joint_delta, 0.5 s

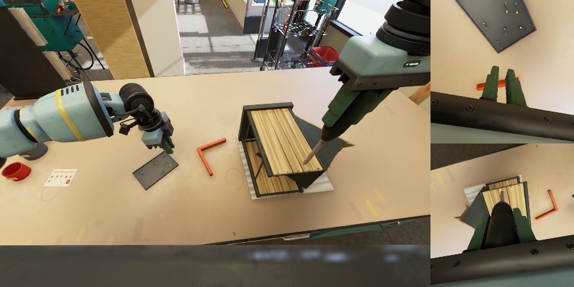R joints 138 52 -85 119 114 -103 64, 392 -222 369, 1 0 -100, -12 99 0, 36. L joints 103 39 -91 94 -93 73 142, 524 158 99, 0 -20 -98, 100 -5 1, 13. Torso joints 427. Base. Head 0 52. Camera 178 0 569, 62 0 -79, 0 -100 0

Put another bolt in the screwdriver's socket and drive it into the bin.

R502499501499502499501490 L496466442465430535787496 B500500500
